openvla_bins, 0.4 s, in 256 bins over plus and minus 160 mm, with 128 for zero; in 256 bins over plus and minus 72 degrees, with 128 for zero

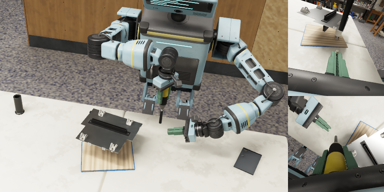R 83 12 1618, -7 79 61, -70 39 -60, 35. L 122 165 1727, -95 10 31, 19 -61 77, 3. Base. Camera 1291, 7 -79 -60

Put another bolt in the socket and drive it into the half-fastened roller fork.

128 128 128 128 128 128 59 99 116 124 143 119 135 1 128 128 128
